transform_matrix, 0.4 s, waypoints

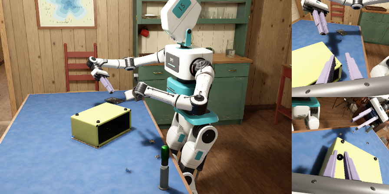R 508 -127 238, -34 73 -59, 70 62 37, 19. L 428 54 247, -4 -89 -46, -98 -5 19, 32. Base. Camera 906 1672 829, -31 -89 -33, -94 33 1
right matrix: -0.633 0.697 -0.336 0.508 0.288 0.616 0.734 -0.127 0.718 0.368 -0.591 0.238; gripper: 0.019
left matrix: 0.189 -0.981 -0.041 0.428 -0.454 -0.051 -0.889 0.054 0.871 0.187 -0.455 0.247; gripper: 0.032
base: 0.000 0.000 0.000

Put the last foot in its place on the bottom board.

right matrix: -0.440 0.876 -0.197 0.543 0.736 0.478 0.480 -0.142 0.515 0.066 -0.855 0.201; gripper: 0.013
left matrix: -0.086 -0.996 0.006 0.413 -0.795 0.065 -0.603 0.102 0.600 -0.056 -0.798 0.241
